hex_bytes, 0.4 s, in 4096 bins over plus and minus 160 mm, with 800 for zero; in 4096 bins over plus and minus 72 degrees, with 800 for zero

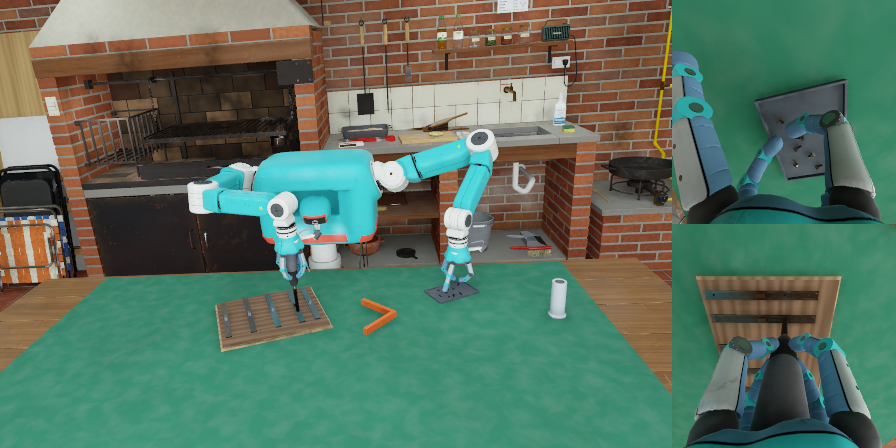R -174 636 1387, 4 100 3, -48 5 -87, 22, tips 0 -17 123, 16 0 123, 0 19 122, -19 0 123. L 342 761 1516, -1 100 0, 80 0 -59, 9, tips 0 11 111, 96 0 108, 0 -11 111, -94 0 111. Base. Camera 1543, -2 33 94, 100 7 0

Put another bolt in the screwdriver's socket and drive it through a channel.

7FE80C81A800800800F07800800800800800800800800800800800800800800800800800800EC9800800800800800800800800800800800800800800800
